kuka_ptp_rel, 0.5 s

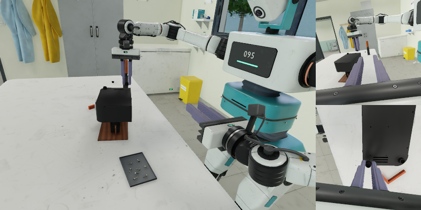R joints 109 54 -105 81 -79 92 -45, 516 -371 966, -1 1 -100, 94 -34 -1, 18. L joints 62 69 -81 110 -4 49 -107, 399 87 1024, 1 -100 0, -100 -1 0, 30. Torso joints 328. Base. Camera 700 524 1257, -34 -84 -41, -94 35 6

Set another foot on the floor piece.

R: PTP_REL {A1 -0.42, A2 -0.04, A3 -0.15, A4 -0.03, A5 -0.30, A6 -0.50, A7 0.38}
R: GRIP(0.1)
